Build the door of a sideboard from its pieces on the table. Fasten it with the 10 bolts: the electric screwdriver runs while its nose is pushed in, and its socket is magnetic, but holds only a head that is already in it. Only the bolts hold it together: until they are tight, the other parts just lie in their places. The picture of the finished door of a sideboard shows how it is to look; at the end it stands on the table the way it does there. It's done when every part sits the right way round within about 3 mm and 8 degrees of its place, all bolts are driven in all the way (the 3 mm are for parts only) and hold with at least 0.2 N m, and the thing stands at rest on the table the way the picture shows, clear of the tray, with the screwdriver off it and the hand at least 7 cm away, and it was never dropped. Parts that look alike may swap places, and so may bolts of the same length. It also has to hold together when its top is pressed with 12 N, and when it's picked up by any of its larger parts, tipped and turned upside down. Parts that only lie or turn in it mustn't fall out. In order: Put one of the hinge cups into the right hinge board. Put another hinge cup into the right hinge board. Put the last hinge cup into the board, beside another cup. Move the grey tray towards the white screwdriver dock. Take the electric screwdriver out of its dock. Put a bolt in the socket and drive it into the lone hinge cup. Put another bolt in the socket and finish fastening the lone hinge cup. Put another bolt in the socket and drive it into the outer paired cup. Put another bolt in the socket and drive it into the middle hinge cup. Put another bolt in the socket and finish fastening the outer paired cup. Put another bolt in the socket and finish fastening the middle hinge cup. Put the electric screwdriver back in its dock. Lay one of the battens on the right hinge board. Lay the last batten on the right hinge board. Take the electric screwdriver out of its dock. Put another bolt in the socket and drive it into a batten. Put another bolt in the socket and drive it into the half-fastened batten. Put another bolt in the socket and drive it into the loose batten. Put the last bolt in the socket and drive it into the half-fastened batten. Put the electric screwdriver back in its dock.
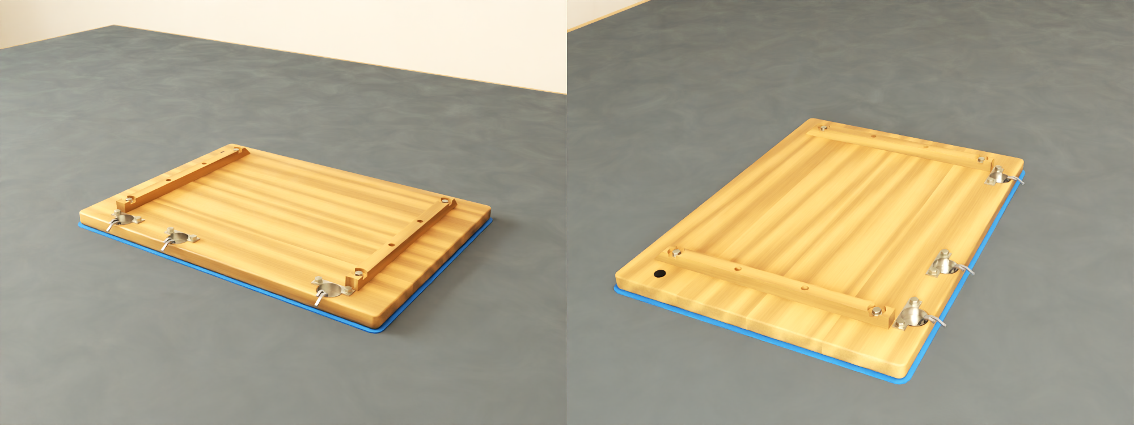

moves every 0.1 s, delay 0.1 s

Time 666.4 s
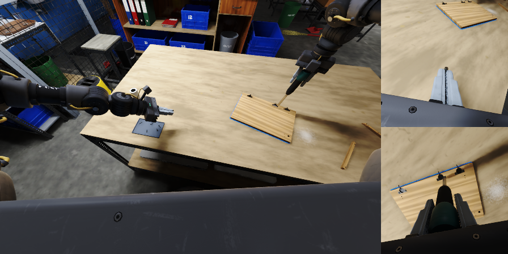C557 R624597376499600499581500442035e615518315 L478619349581553525530500405002e374548308

R459486492499493504500
R449486491499492505500
R444487490499491505500e498486496
R444487491499491505500 Le499503499
R444487491499491505500
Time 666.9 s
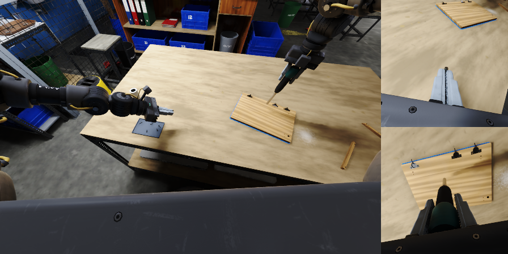C557 R604592373493600498587505451035e615514313 L477619349581553525530499405002e374548308

R443489490499491506500e492493503
R443487490499491506500
R444488489500491506500e488486503
R444489489500491506500
R443488491500491506500
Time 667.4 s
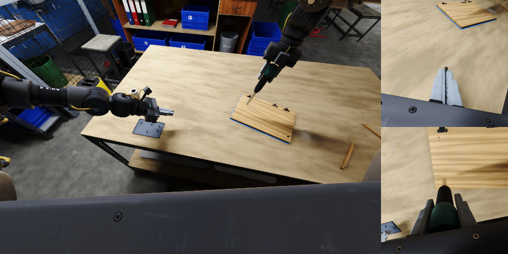C557 R576587368485599495593512465035e610509314 L477620349581553525530499405002e373549308

R442488491500491506500e481494508
R443489491500491505500
R444488490500491505500
R443487490500491506500
R443486490501491506500
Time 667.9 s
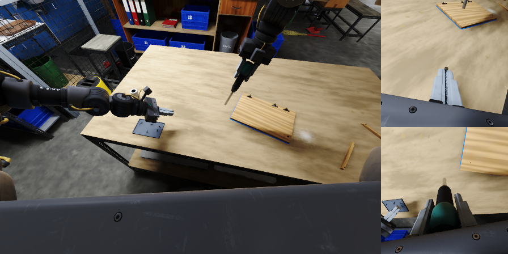C557 R545581363477597492596521482035e598506318 L477620349581553525530499405002e374549308

R443487490501491506500
R444488490501491506500
R444488491501491507500
R445488491501492507500
R447489491501492506500
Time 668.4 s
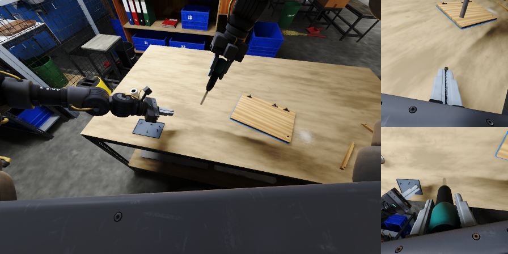C557 R520576359469595490595530496035e588506322 L478620349581553525530499405002e374549308

R452492491501493505500
R459497492501494504500
R471501494501496503500
R483504496501498502500
R492504498
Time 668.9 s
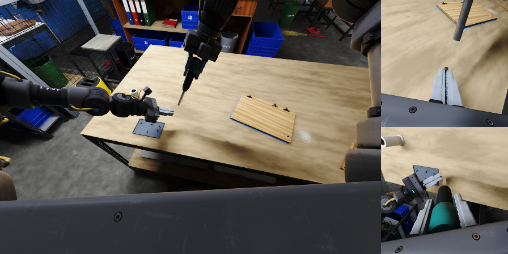C557 R497574355463592487592538507035e574507326 L478620349581553525530499405002e374549308

R497503499
R498501500
hold
hold
hold
